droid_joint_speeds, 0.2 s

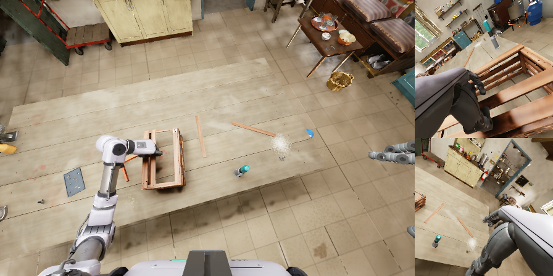R joints 65 93 135 -68 107 -133, 218 -313 630, 1 0 -100, 100 0 1, 96, tips 15 -12 123, 26 105 124, 5 106 125, -16 106 122, -40 102 103. L joints 0 27 113 62 -93 -55, 393 284 155, -4 1 -100, -27 96 2, 14, tips 16 -26 108, 23 -66 109, 5 -43 74, -11 -40 66, -27 -37 59. Torso joints 702. Base. Head 0 69. Camera 216 0 869, 36 0 -93, 0 -100 0

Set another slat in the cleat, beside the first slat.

[0.00, 0.00, 0.00, 0.00, 0.00, 0.00, 0.00, 0.000, 0.000, 0.000, 0.000, 0.000, 0.000, 0.000, 0.000, 0.000, 0.000, 0.000, 0.000, 0.000, 0.000, 0.000, 0.02, 0.09, 0.12, 0.09, -0.04, 0.13, 0.86, 0.000, 0.000, 0.000, 0.000, 0.000, 0.000, 0.000, 0.000, 0.000, 0.000, 0.000, 0.000, 0.000, 0.000, 0.000, 0.000, 0.000, 0.000, 0.00, 0.00, 0.00]
